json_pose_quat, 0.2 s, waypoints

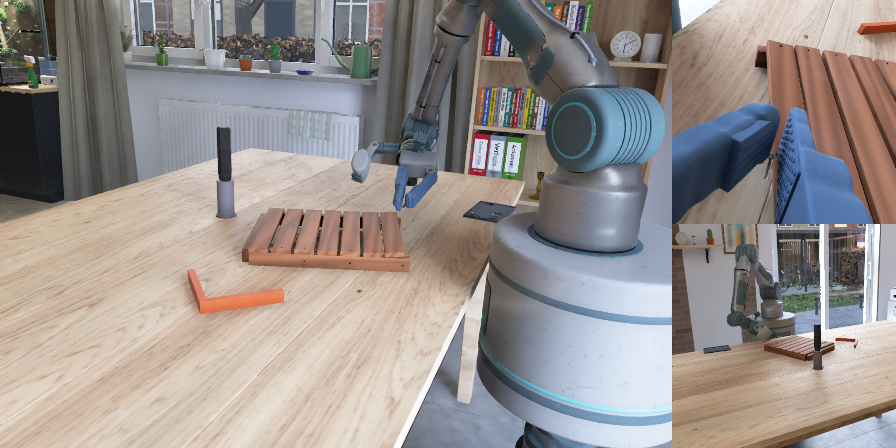R 380 -146 83, -13 87 -47, 99 15 -1, 6. Base. Camera 66 942 405, 37 -87 -32, -92 -40 3
{"arm": {"position": [0.380, -0.146, 0.083], "rotation": [0.394, -0.562, -0.647, -0.333], "gripper": 0.006}, "base": [0.000, 0.000, 0.000]}

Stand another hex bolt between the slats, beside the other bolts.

{"arm": {"position": [0.395, -0.109, 0.076], "rotation": [0.444, -0.491, -0.680, -0.316], "gripper": 0.008}}
